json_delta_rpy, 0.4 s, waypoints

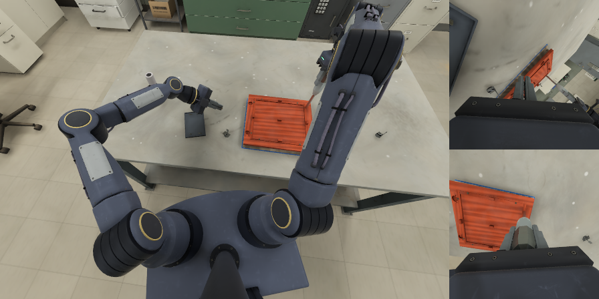R 523 -488 201, 1 0 -100, -2 -100 0, 34. L 564 -70 80, -2 -80 -60, 49 -53 69, 2. Base. Camera 36 -10 689, 45 -7 -89, -16 -99 0

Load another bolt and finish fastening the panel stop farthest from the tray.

{"right": {"position": {"x": 0.0, "y": 0.0, "z": -4.0}, "rotation": {"roll": 0.5, "pitch": 0.4, "yaw": -0.2}, "grip": 0.01}, "left": {"position": {"x": -3.1, "y": -19.8, "z": 5.0}, "rotation": {"roll": -9.1, "pitch": 26.3, "yaw": 12.6}, "grip": 0.00}, "base": {"forward": -0.2, "left": -0.3, "turn_left": 0.0}}
